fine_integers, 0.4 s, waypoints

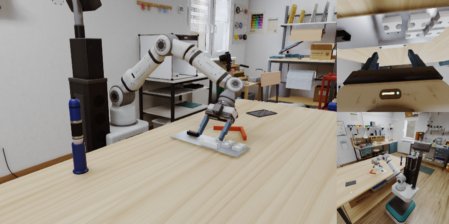R -41 -623 814, -70 3 -71, -5 -100 0, 85. Base. Camera -865 -1097 1147, 74 62 -25, 64 -77 0
-4059,-62300,81402,-28915,783,11844,8452,0,0,0

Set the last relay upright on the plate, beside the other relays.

-4039,-62285,83486,-28908,784,11848,8452,-25,0,0
